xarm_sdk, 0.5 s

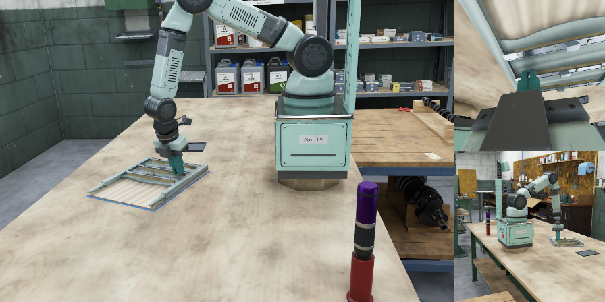R 408 26 800, -9 -26 -96, 94 -35 0, 5. Camera 81 1213 1284, 13 -93 -33, -99 -12 -5
arm.set_servo_cartesian([408.3, 26.3, 800.2, 179.9, 15.8, 69.3])
arm.set_gripper_position(45)

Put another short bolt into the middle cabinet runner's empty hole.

arm.set_servo_cartesian([407.4, 26.6, 799.1, 179.8, 15.8, 69.3])
arm.set_gripper_position(53)
